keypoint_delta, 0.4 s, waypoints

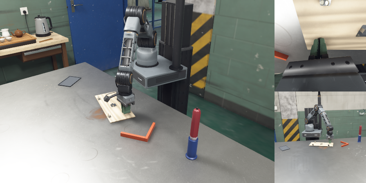R -70 686 1086, 0 100 0, -56 0 83, 5. Base. Camera 1477, -1 47 88, 100 2 0

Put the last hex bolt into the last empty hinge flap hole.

R500502501502500497497500504 B500500500
